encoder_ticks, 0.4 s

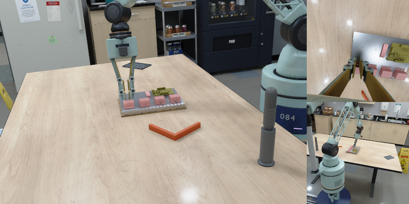R joints 67 38 109 21 37 -119, 377 -624 52, 18 12 -98, -58 81 0, 12. Torso joints 5. Base. Camera 1488 57 550, -83 -42 -38, -43 90 -6
2806,2484,3292,2284,2472,690,12,5,0,0,2048

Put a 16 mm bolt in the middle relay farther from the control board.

2814,2453,3285,2230,2495,754,12,5,0,0,2048
